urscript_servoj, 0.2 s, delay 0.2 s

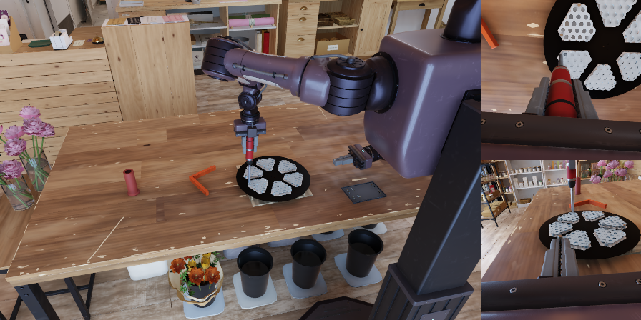R joints 41 31 -91 58 -7 57 -146, 451 -14 882, 0 99 -13, 100 0 0, 2. L joints 96 51 -124 88 -61 4 -53, 497 331 961, 0 0 -100, 0 -100 0, 29. Torso joints 872. Base. Camera -520 563 1644, 80 -16 -58, -20 -98 -1
servoj([0.7116, 0.5495, -1.5893, 1.0145, -0.1184, 1.0025, -2.5488]) # right
rq_move(251) # right
servoj([1.6745, 0.8984, -2.1599, 1.5390, -1.0595, 0.0727, -0.9261]) # left
rq_move(187) # left
set_torso([0.872])
set_base([0.000, 0.000, 0.0000])

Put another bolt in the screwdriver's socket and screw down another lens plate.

servoj([0.7122, 0.5503, -1.5893, 1.0160, -0.1190, 1.0016, -2.5481]) # right
rq_move(255) # right
servoj([1.6743, 0.9035, -2.1503, 1.5407, -1.0694, 0.0716, -0.8866]) # left
rq_move(254) # left
